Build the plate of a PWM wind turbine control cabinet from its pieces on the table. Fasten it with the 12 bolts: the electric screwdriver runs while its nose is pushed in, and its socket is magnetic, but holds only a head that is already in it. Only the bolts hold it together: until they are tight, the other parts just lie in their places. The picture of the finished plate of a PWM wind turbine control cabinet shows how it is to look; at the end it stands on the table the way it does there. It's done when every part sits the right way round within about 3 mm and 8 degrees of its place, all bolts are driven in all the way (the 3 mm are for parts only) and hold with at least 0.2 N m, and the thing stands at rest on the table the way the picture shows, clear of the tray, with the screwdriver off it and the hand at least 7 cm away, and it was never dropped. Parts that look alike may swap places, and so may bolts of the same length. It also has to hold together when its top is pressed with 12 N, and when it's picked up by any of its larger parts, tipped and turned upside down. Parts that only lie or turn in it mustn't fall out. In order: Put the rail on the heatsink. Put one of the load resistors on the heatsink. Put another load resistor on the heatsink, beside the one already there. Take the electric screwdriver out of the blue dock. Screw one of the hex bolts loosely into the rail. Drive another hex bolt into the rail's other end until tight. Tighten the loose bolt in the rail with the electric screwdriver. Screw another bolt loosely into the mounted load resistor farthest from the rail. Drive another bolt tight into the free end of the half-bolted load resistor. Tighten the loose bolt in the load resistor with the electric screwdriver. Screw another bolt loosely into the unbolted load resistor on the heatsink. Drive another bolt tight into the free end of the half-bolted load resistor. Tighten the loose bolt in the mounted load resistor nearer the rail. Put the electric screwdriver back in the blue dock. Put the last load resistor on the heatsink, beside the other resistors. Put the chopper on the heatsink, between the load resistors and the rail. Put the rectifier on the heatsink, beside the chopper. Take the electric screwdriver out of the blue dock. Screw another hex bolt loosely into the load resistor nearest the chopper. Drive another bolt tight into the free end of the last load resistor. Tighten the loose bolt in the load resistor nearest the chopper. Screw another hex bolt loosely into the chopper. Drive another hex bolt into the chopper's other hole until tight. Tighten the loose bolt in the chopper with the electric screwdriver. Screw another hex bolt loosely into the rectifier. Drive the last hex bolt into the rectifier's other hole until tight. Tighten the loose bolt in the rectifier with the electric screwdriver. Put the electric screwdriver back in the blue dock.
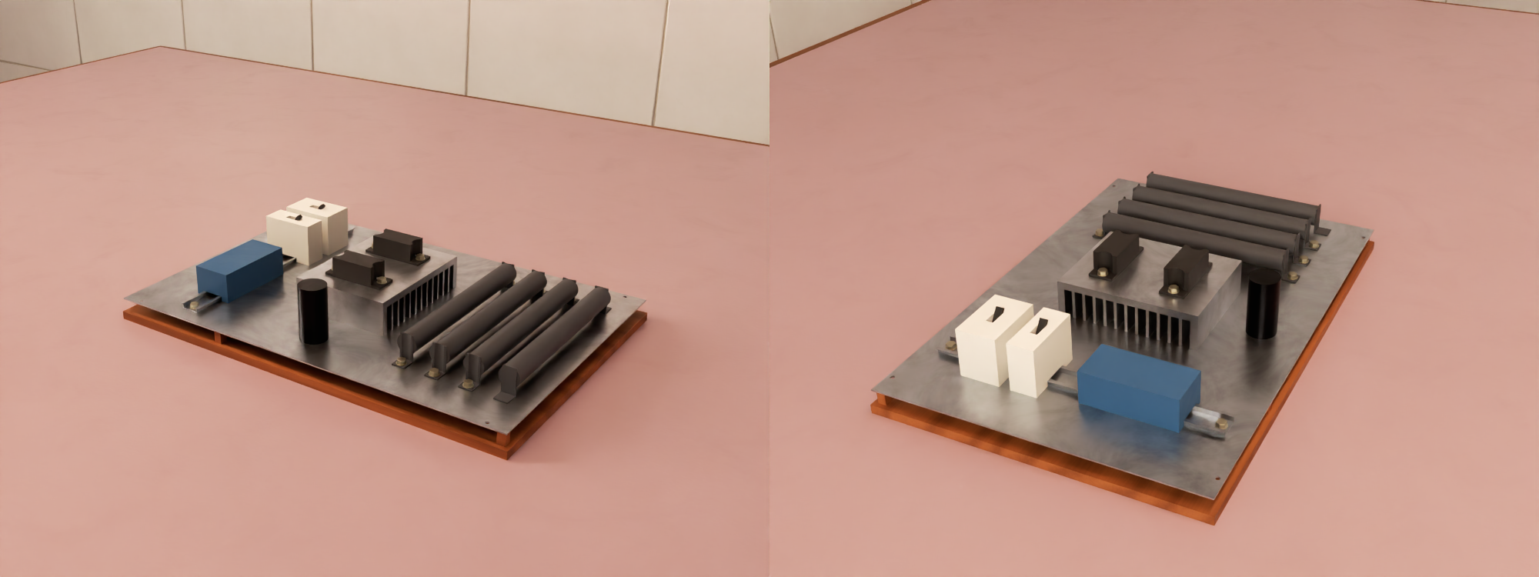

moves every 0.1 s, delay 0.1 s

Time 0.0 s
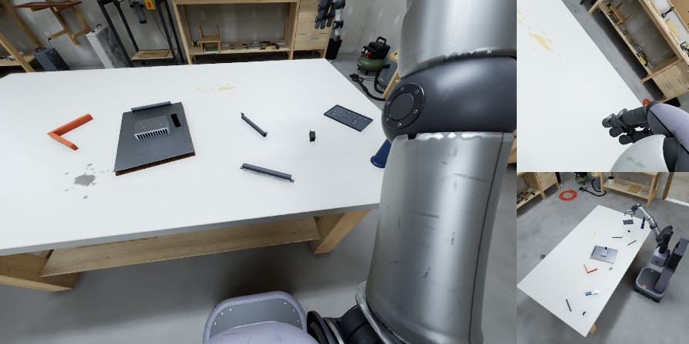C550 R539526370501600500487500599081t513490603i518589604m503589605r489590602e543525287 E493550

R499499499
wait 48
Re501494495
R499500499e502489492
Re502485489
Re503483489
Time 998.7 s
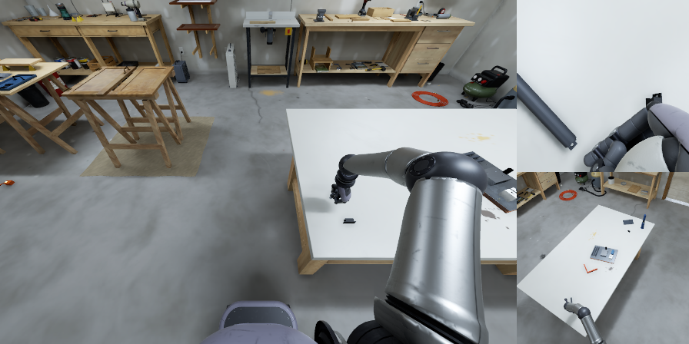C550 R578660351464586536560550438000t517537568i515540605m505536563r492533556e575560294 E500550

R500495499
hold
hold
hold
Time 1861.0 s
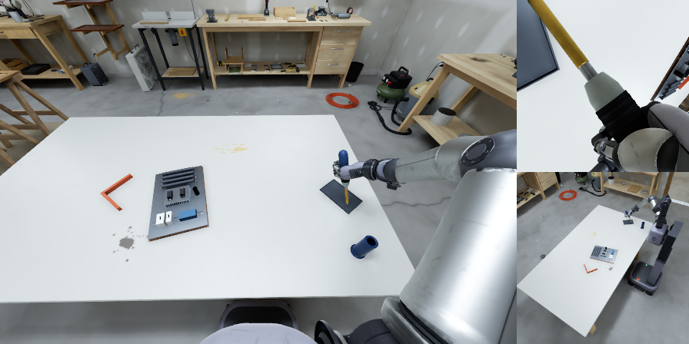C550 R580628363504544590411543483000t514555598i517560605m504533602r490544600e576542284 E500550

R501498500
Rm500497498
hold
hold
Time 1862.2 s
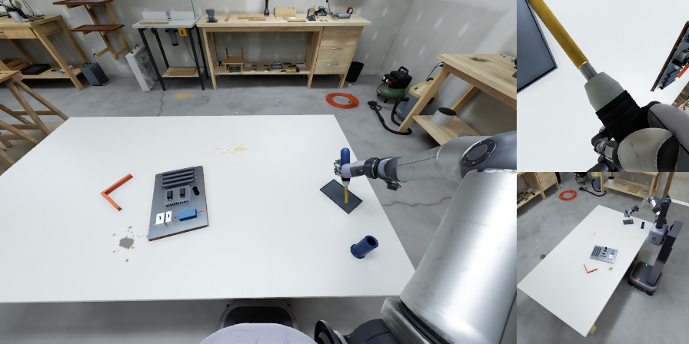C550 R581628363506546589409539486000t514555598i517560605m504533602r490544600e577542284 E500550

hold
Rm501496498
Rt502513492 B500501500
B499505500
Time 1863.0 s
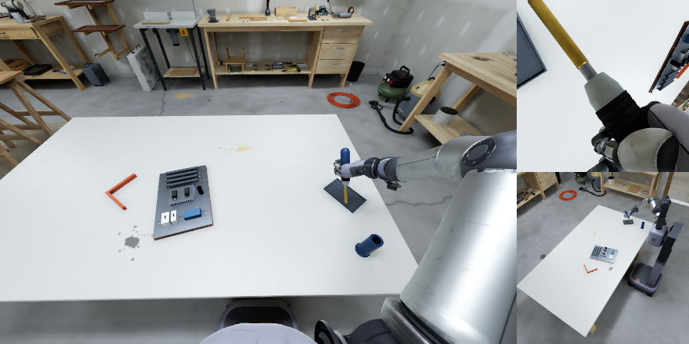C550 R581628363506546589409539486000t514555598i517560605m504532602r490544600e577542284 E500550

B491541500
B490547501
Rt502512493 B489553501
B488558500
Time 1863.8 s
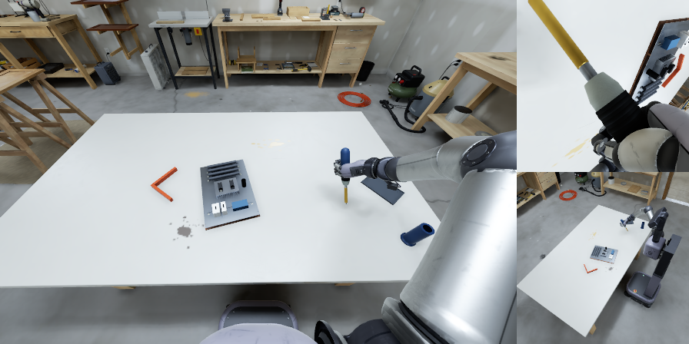C550 R581628364506546589409539486000t514555599i517560605m504532602r490544600e580542285 E500550

B486570501
Rt502512493 B486570501
B485568500
B486566500
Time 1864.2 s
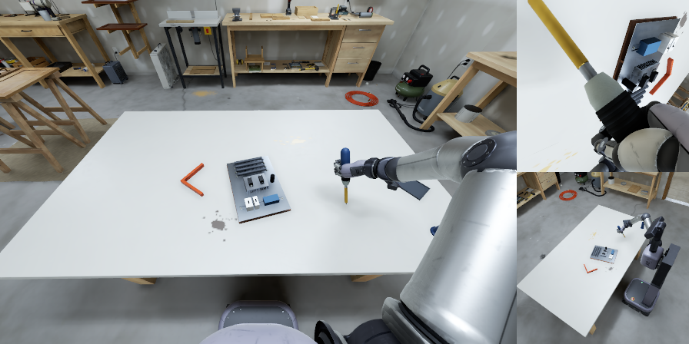C550 R581628363506546589409539486000t514555599i517560605m504532602r490544600e581542285 E500550

Rt502513492 B487564501
B487561501
B488556500
B489551500
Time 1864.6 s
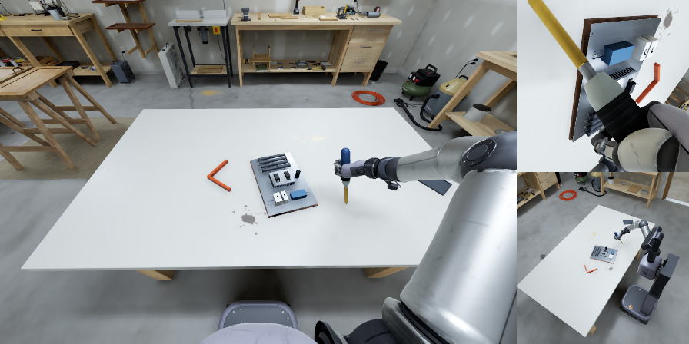C550 R582628363506546589409539486000t514555598i517560605m504532602r490544600e580543285 E500550

Rt502512493 B491545500
B492539500
B493532500
Rt502513492 B495525500
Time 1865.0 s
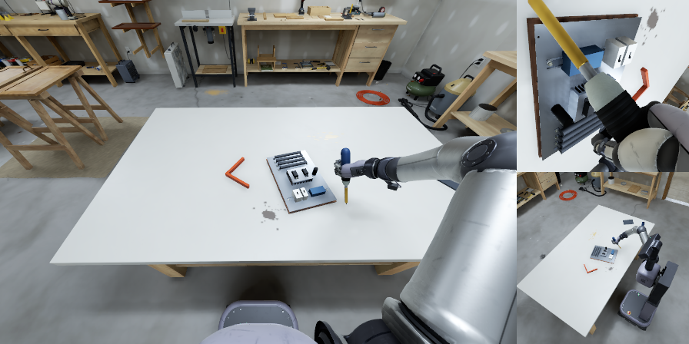C550 R582628363506546589409539486000t514554599i517560605m504532602r490544600e579543284 E500550

B497518500
B498510500
hold
hold
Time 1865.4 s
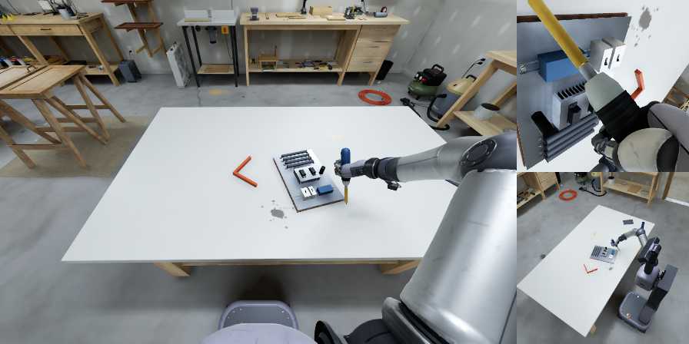C550 R582628363506546589409539486000t514555598i517560605m504532602r490544600e578543284 E500550

hold
hold
hold
hold
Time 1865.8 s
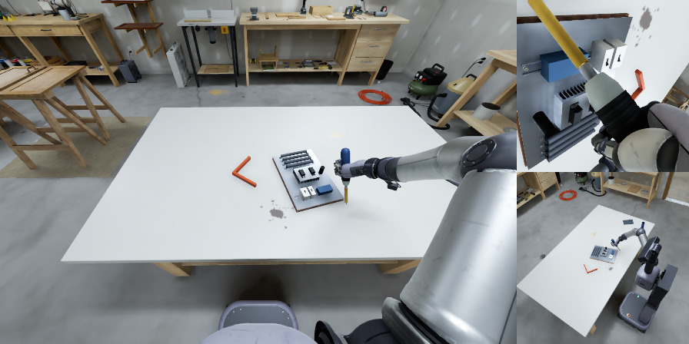C550 R581628363506546589409539486000t514555598i517560605m504532602r490544600e577543284 E500550

hold
hold
hold
Rm501496497
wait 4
Rm500497499
R498498499
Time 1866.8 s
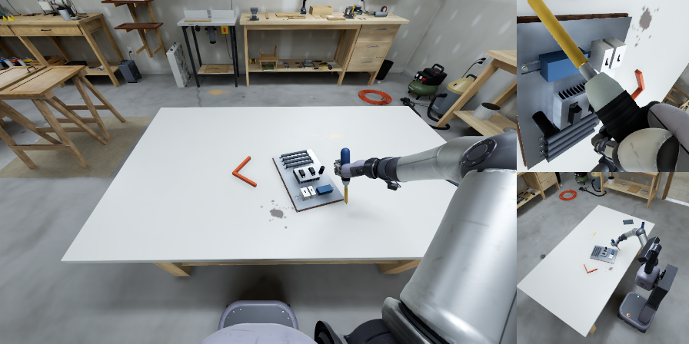C550 R581628363506546589409539486000t514555598i517560605m504532601r490544600e577542284 E500550

R494496499500500501500
R484491499502500502500m501495497
R472486499504500503500
R458479499506500504500
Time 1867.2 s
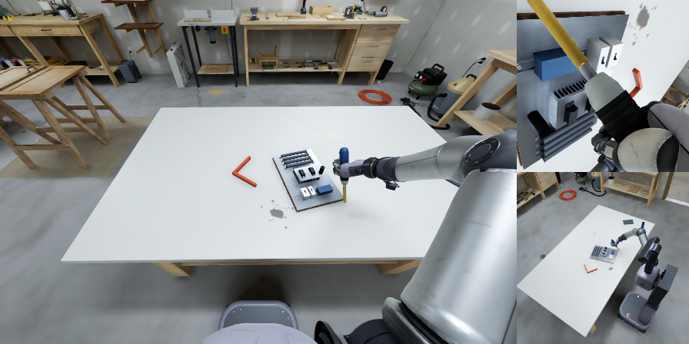C550 R579627364505545589409538486000t514555598i517560605m504532602r490544600e576542284 E500550

R449475499507500505500m501496498
R449476499506500505500
R457481498505500504500e502490489
R472487498
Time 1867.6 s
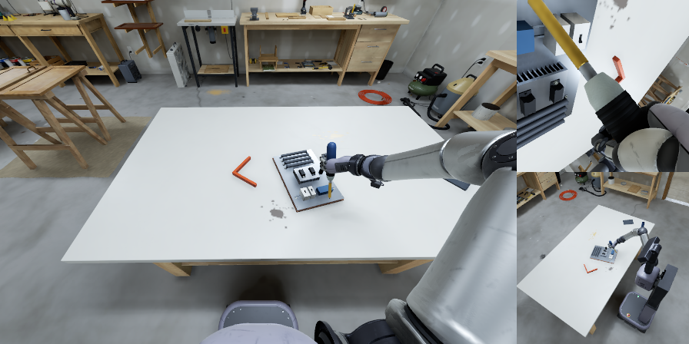C550 R564620364504538592407534489000t514555598i517560605m504532602r490544600e576537280 E500550

R485492498502500502500
hold
R496497499
hold
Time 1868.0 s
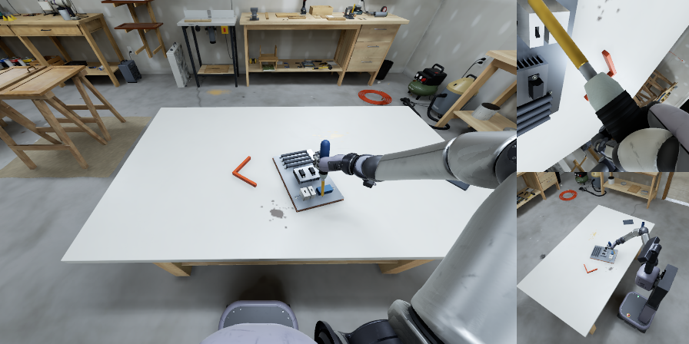C550 R559618364503536593406533490000t514555598i517560605m504532602r490544600e577536278 E500550

Rt502511493
hold
hold
hold
hold
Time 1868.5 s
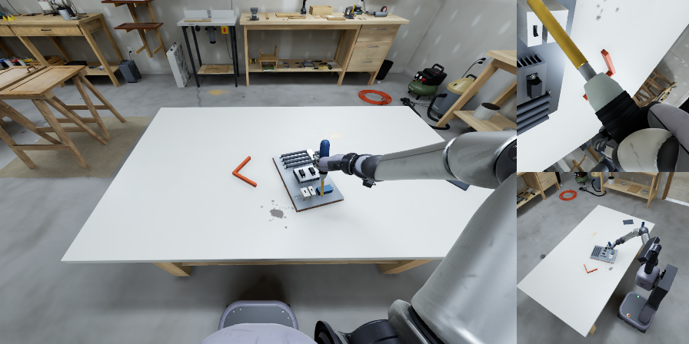C550 R559618364503536593406533490000t514555598i517560605m504532602r490544600e577536278 E500550

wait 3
Rt501510494
hold
R499498501500500500500
R500497504502500501500
R503494513505500503500t502511494
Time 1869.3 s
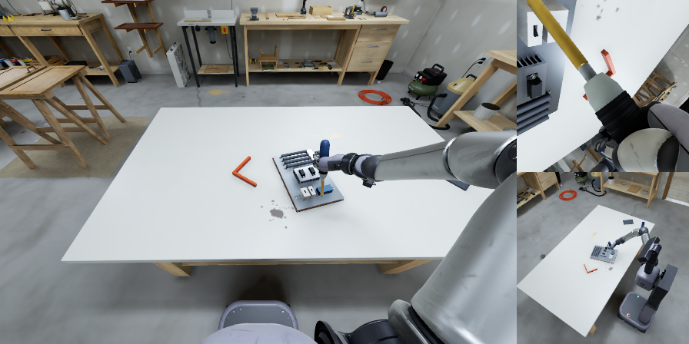C550 R559618364503536593406533490000t514555598i517560605m504532602r490544600e577536278 E500550

R506492523509500505500m501496497
R509490532512500506500
R510489537514500507500t502513492
R510491538515501508500t502514491m500497498
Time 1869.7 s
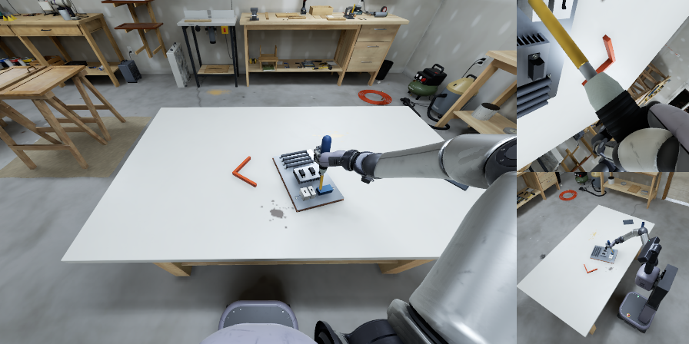C550 R561616370501528596405529493000t514553599i517560605m504531601r490544600e579540281 E500550

R509494535515501508500
R507500528512501507500t502512493
R505506520508500504500t502511494i500493499m501496498
R502508511505500502500
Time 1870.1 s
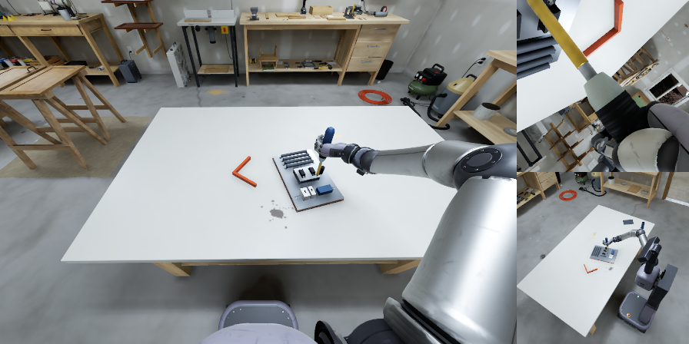C550 R564614382500513599402522497000t514555598i517560605m504532601r490544600e580550286 E500550

R500506505t501513492
Ri500494499m500497498
hold
Rt502513492
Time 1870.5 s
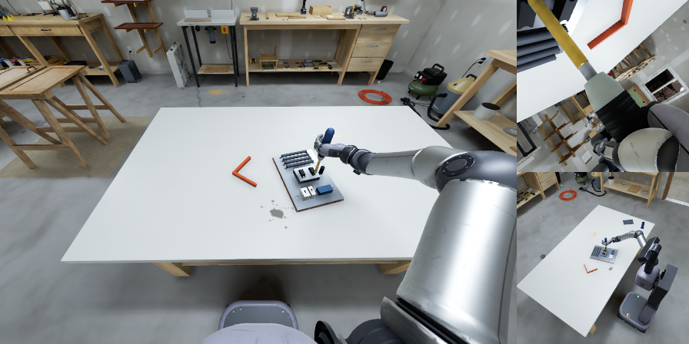C550 R565616385500509600402520498000t514554599i518560605m504532601r490544600e580555288 E500550

hold
Rm501496498
hold
hold
hold
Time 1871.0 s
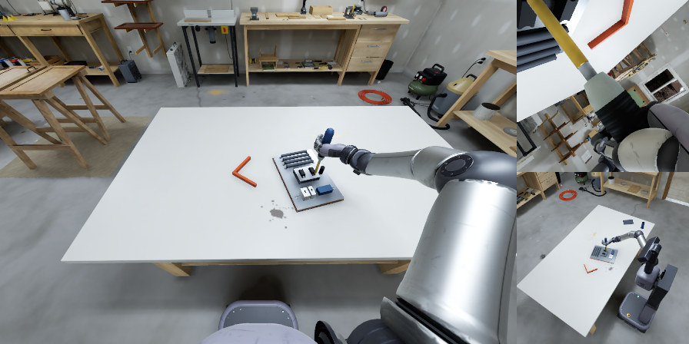C550 R565616385500509600402520498000t514555598i518560605m504532601r490544600e580555288 E500550

Rm500497499
hold
hold
Rt502512493m501495497
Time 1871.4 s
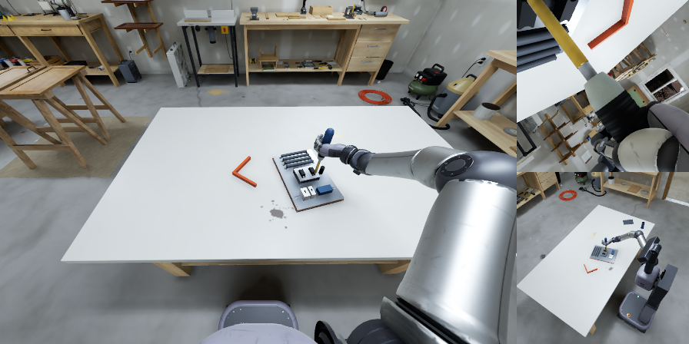C550 R565616385500509600402520498000t514555598i518560605m504533602r490544600e580555288 E500550

R498499499
R498500499
R497501500t502513492m501496498
R497500501
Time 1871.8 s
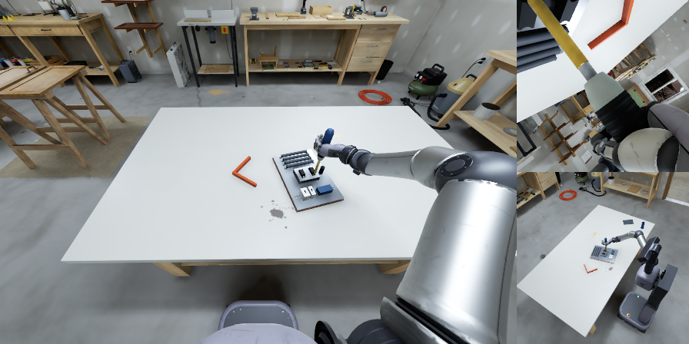C550 R564617385500509600402520498000t514554599i518560605m504532602r490544600e580555289 E500550

R498500502
hold
hold
hold
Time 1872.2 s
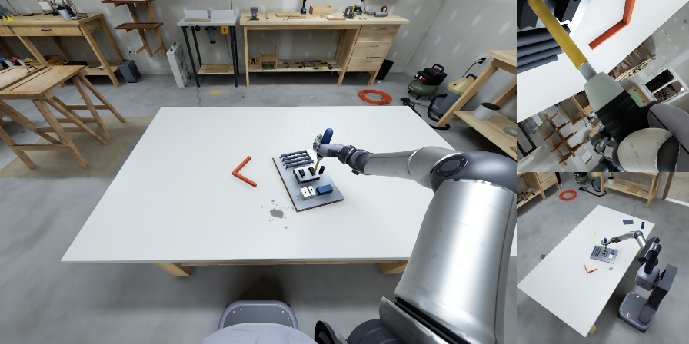C550 R564617386500509600402520498000t514555598i518560605m504532602r490544600e580556289 E500550

hold
hold
Rm501496497
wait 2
R499499498
hold
R499500498m500497499
R499501498
R499502498
Rm501496497
hold
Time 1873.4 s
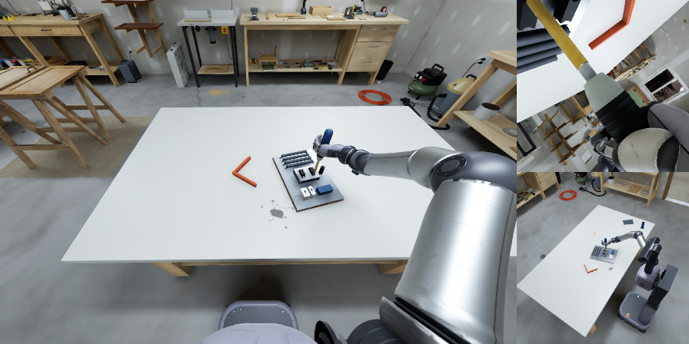C550 R564617386500509600402520498000t514555598i518560605m504532602r490544600e580556290 E500550

R499502499
hold
Rm500498499
hold
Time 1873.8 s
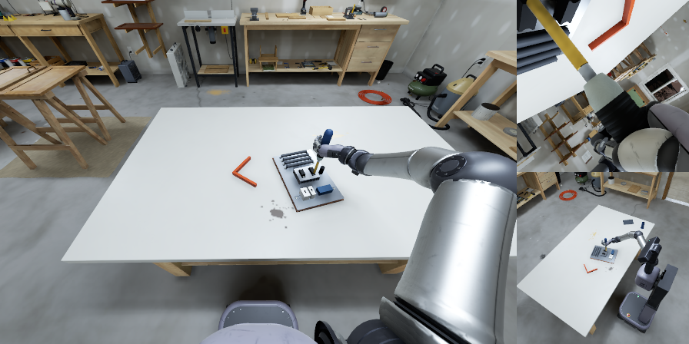C550 R564617386500509600402520498000t514555598i518560605m504531601r490544600e580556290 E500550

hold
hold
Rm500496498
R499499499500500500500
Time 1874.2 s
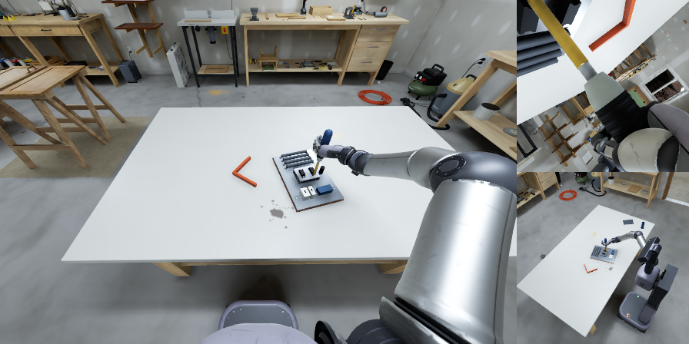C550 R564618386500509600402520498000t514555598i518560605m504532601r490544600e580556290 E500550

hold
R499498499
R499497499
R499495500i499494499
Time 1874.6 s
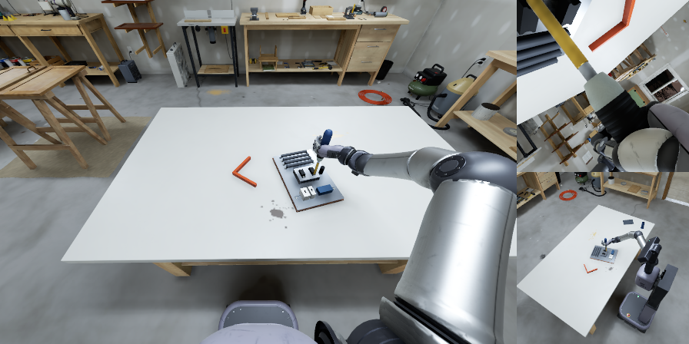C550 R564618386500509600402520498000t514555598i518560605m504532602r490544600e580556289 E500550

R499494500
R499493500
R499494499
hold
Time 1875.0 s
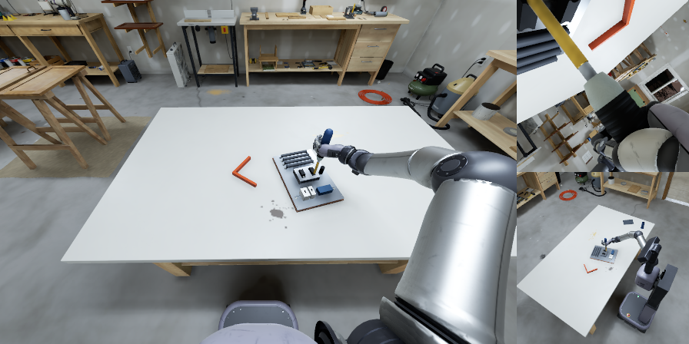C550 R564617386500509600402520498000t515555598i518560605m504532602r490544600e580555289 E500550

hold
Rt501512493
R500499498
hold
R499501498t501513492
hold
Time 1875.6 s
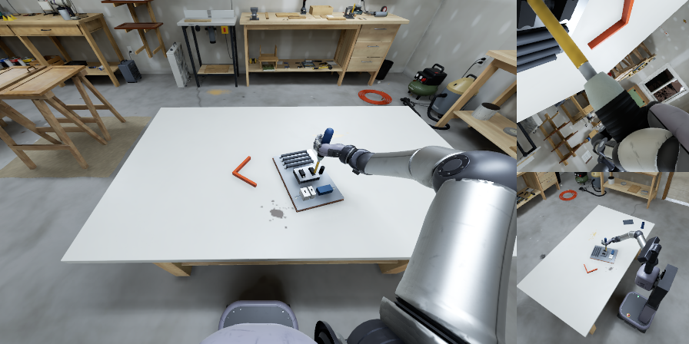C550 R564617386500509600402520498000t514554599i518560605m504532602r490544600e580555289 E500550

R499501499
R499501499
R499501499
R499501499
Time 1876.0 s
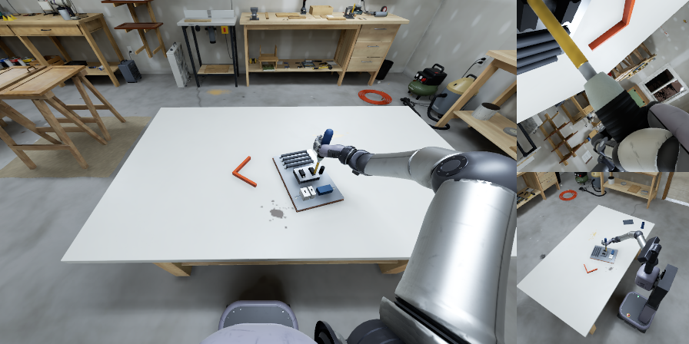C550 R564617386500509600402520498000t514555599i518560605m504532602r490544600e580556289 E500550

hold
hold
hold
hold
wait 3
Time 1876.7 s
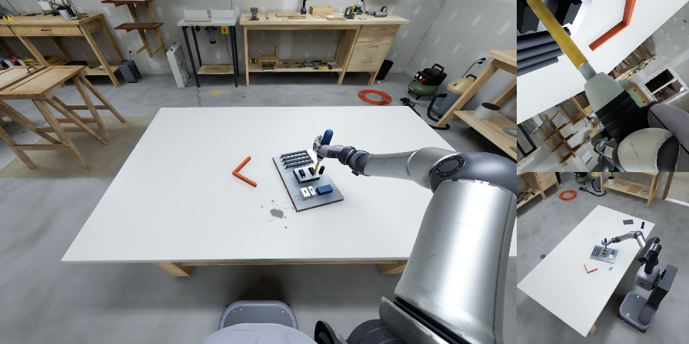C550 R564618386500509600402520498000t514555599i518560605m504532602r490544600e580556290 E500550

hold
hold
R499498499
R499497499
R499496499
R499495499
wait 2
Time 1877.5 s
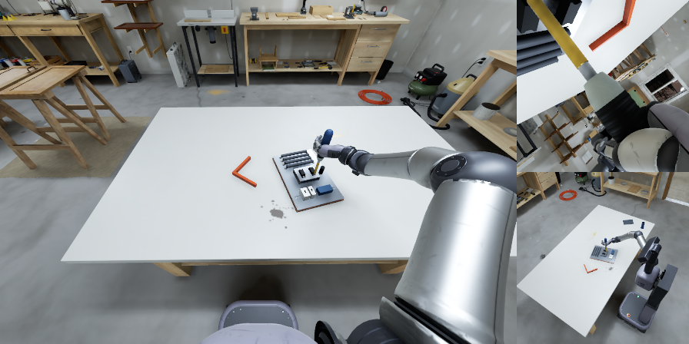C550 R564618386500509600402520498000t514555599i518560605m504532602r490544600e580556289 E500550

R498497499
hold
R497498499
R497499499
R498500499
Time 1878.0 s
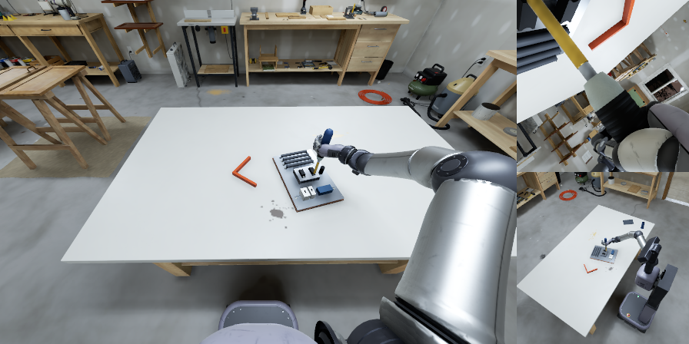C550 R564617386500509600402520498000t514555599i518560605m504532602r490544600e580555289 E500550

R499501499
R499501499
hold
R499500499
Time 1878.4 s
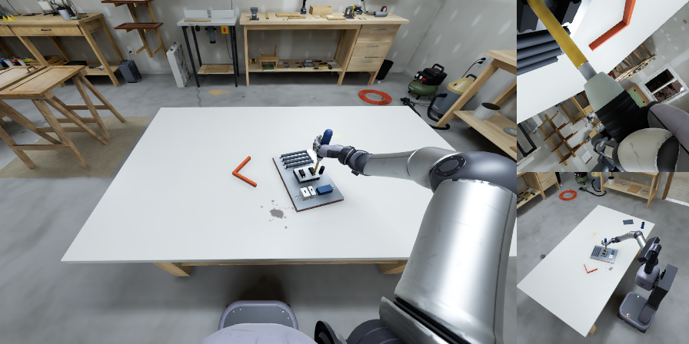C550 R564618386500509600402520498000t514555599i518560605m504532602r490544600e580556289 E500550

hold
hold
Rm500497498
hold
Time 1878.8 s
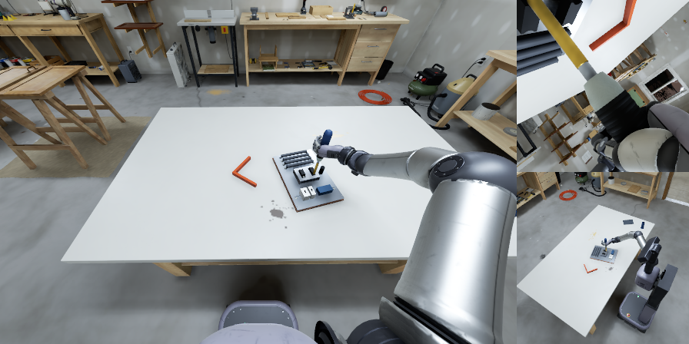C550 R564618386500509600402520498000t514555599i518560605m504532602r490544600e580556290 E500550

hold
hold
hold
R499498498
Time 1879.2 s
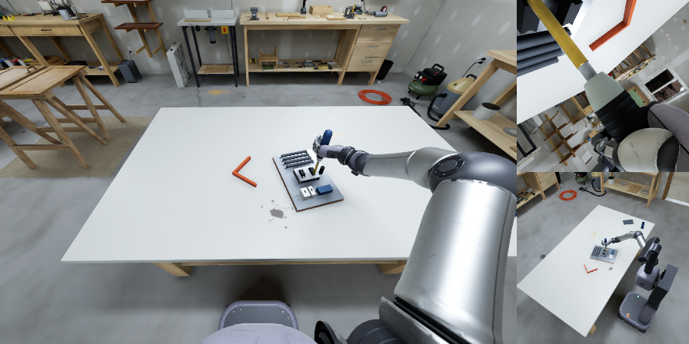C550 R564618386500509600402520498000t514555598i518560605m504532601r490544600e580556290 E500550

hold
R499499498
R499500498
hold
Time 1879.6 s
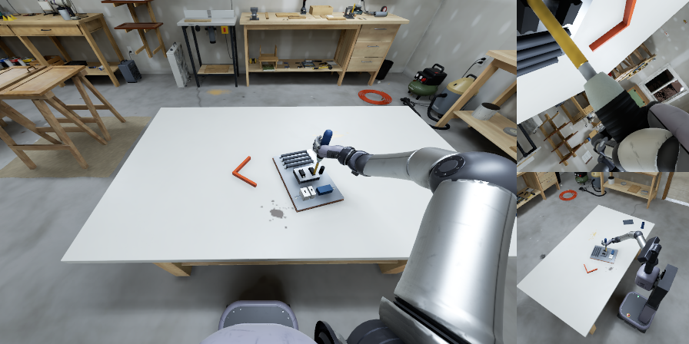C550 R564618386500509600402520498000t514555598i518560605m504532601r490544600e580556289 E500550

R499500498
hold
Rt500512493
hold
Rt500513492
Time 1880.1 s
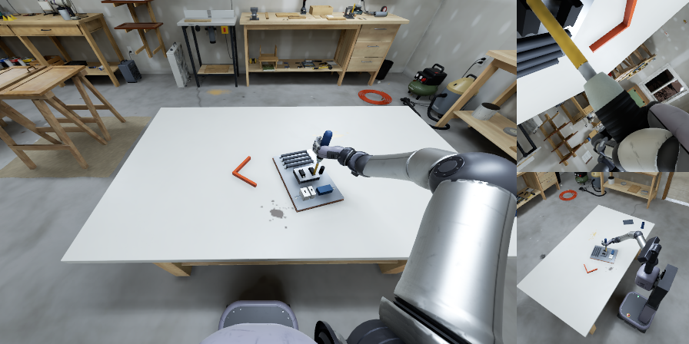C550 R564619386500509600402520498000t514554599i517560605m504532601r490544600e580556289 E500550

Rm500497499
hold
Rt501513492
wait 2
R499499499
Rm500496497
R499500500
R499501500
R499503500m500497499
R499504500
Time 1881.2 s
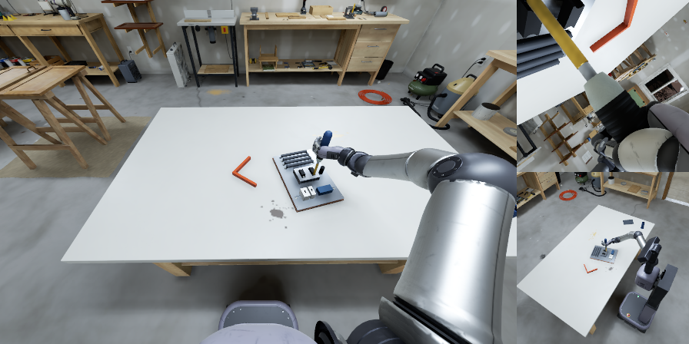C550 R564619386500509600402520498000t514555599i517560605m504532601r490544600e580557290 E500550

R499506500
hold
R500505500m500496497
R500505499
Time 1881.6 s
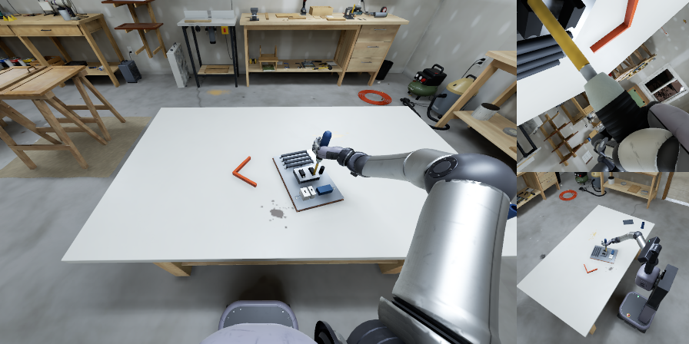C550 R564620387500509600402520498000t514555599i517560605m504533602r490544600e579558291 E500550

hold
R499505499m500497499
hold
R499505499
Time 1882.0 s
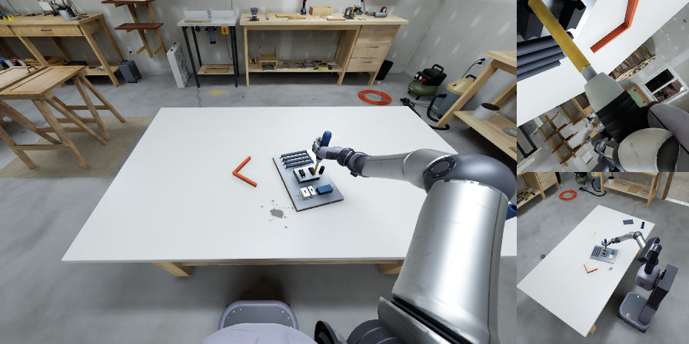C550 R564620387500509600402520498000t514555599i517560605m504532601r490544600e579558291 E500550

R500505499
R500505499m500496497
R500505499
hold
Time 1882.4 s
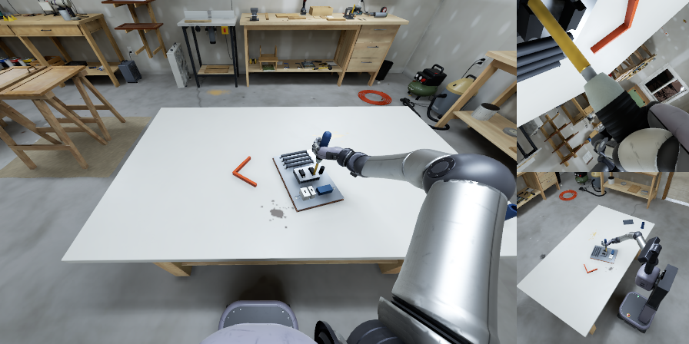C550 R564620387500509600402520498000t514555599i517560605m504533602r490544600e579558291 E500550

R500505500m500497499
R500506500
hold
R500506499
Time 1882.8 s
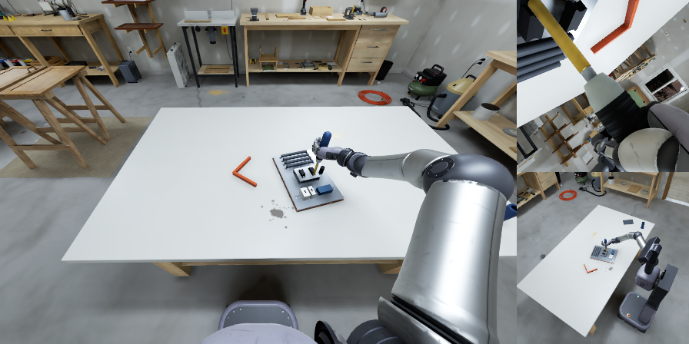C550 R564621387500510600402519498000t514555599i517560605m504533602r490544600e579558291 E500550

hold
Rm500496497
hold
hold
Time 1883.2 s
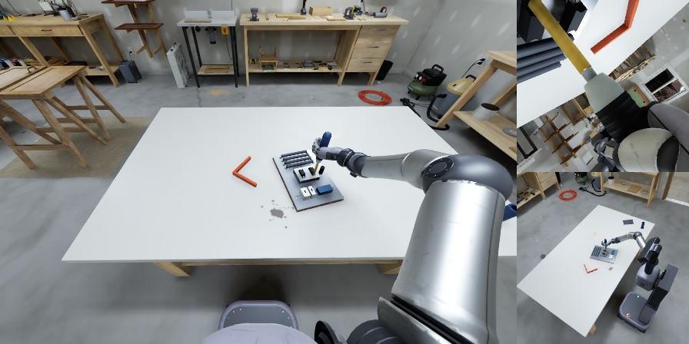C550 R564621387500510600402519498000t514555599i517560605m504533602r490544600e579559292 E500550

Rm500497499
hold
hold
hold
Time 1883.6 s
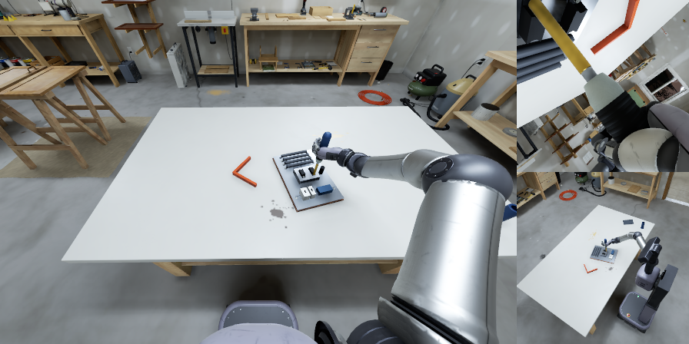C550 R564621387500510600402519498000t514555599i517560605m504533602r490544600e579559292 E500550

hold
hold
Rm500496497
hold
